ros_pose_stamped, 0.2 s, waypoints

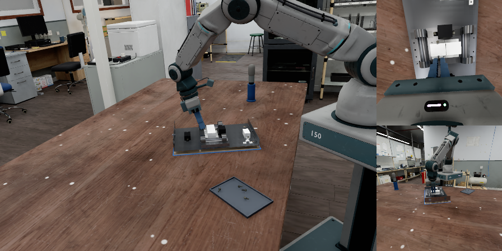R 322 -449 57, -22 21 -95, 51 86 7, 6. Base. Camera 864 394 497, -45 -80 -40, -85 52 -7
pose: {position: {x: 0.3219, y: -0.4495, z: 0.0566}, orientation: {x: -0.257, y: -0.954, z: -0.073, w: 0.132}}
gripper: {position: 0.0062}
base: {forward: 0.0000, left: 0.0000, turn_left: 0.000}

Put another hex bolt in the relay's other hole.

pose: {position: {x: 0.3196, y: -0.4492, z: 0.0528}, orientation: {x: -0.257, y: -0.954, z: -0.073, w: 0.133}}
gripper: {position: 0.0039}
base: {forward: 0.0000, left: -0.0001, turn_left: 0.000}
